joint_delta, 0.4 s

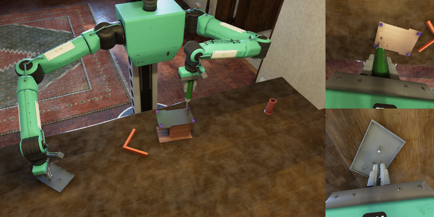R joints 67 74 -82 72 -92 74 97, 550 -661 44, 0 0 -100, 99 -15 0, 6. L joints 92 27 -78 115 97 -100 -97, 467 49 279, -2 0 -100, -9 -100 0, 29. Torso joints 602. Camera 1303 -425 1096, -65 27 -71, 36 93 2

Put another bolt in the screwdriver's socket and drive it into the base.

R498497498497501496499502 L494501496502493505499472 T502
